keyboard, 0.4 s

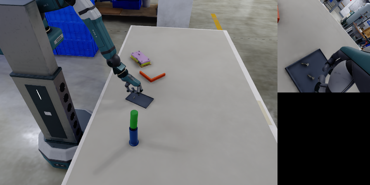R -30 748 837, -2 100 -8, 95 0 -31, 5, tips 18 32 107, 18 61 108, 6 43 74. Base. Camera 1551, 0 66 75, 100 0 0

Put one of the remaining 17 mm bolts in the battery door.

> a1 f1 s3 e1 x1
